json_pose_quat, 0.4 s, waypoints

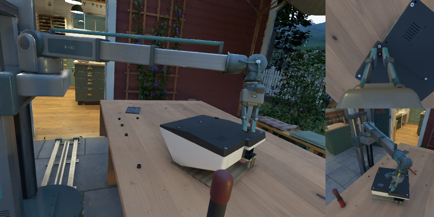R 789 -582 947, -18 -33 -93, -87 50 -1, 15. Base. Camera 263 -1073 1163, 35 90 -26, 94 -34 10
{"arm": {"position": [0.789, -0.582, 0.947], "rotation": [0.163, 0.492, -0.850, 0.098], "gripper": 0.015}, "base": [0.000, 0.000, 0.000]}

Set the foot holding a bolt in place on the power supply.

{"arm": {"position": [0.782, -0.597, 0.939], "gripper": 0.010}}
